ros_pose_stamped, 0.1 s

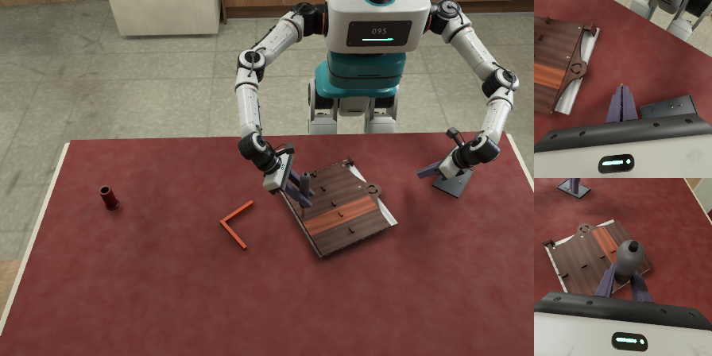R 644 -251 144, 16 63 -76, 97 -25 -1, 31. L 499 147 75, -35 -38 -86, -73 68 0, 2. Base. Camera 1405 -359 1235, -61 -1 -79, 0 100 -2
right_pose: {position: {x: 0.6439, y: -0.2506, z: 0.1443}, orientation: {x: -0.742, y: -0.573, z: -0.272, w: 0.215}}
right_gripper: {position: 0.0310}
left_pose: {position: {x: 0.4987, y: 0.1466, z: 0.0747}, orientation: {x: 0.384, y: -0.884, z: 0.108, w: 0.245}}
left_gripper: {position: 0.0022}
base: {forward: 0.0000, left: 0.0000, turn_left: 0.000}

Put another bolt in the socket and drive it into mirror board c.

right_pose: {position: {x: 0.6440, y: -0.2506, z: 0.1379}, orientation: {x: -0.742, y: -0.573, z: -0.272, w: 0.215}}
right_gripper: {position: 0.0003}
left_pose: {position: {x: 0.4993, y: 0.1275, z: 0.0767}, orientation: {x: 0.464, y: -0.820, z: 0.166, w: 0.292}}
left_gripper: {position: 0.0045}
